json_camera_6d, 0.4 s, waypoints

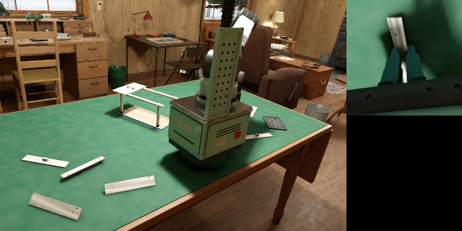R 197 -62 1592, -8 90 42, 91 -11 40, 13. Camera 1392, 8 -90 -42
{"arm": {"position": [0.197, -0.062, 1.592], "rotation": [-0.406, -0.419, 0.812, 0.910, -0.105, 0.401], "gripper": 0.013}}

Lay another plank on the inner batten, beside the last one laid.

{"arm": {"position": [0.198, -0.064, 1.591], "rotation": [-0.406, -0.420, 0.811, 0.910, -0.109, 0.399], "gripper": 0.009}}
